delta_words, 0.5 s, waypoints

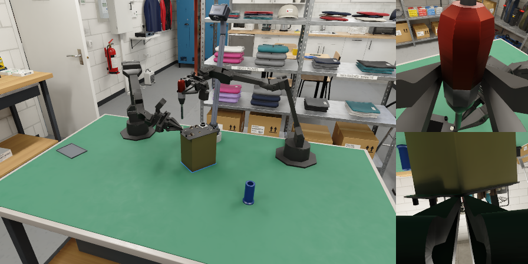R -83 551 1125, 94 29 -18, 20 -6 98, 2. L -74 373 1135, -71 30 -64, -67 -1 74, 33. Camera 1507, 0 45 89, 100 0 0

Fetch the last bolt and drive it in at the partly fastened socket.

R tipaway 0 close 2 L left 3 down 17 near 2 tipleft 1 close 10
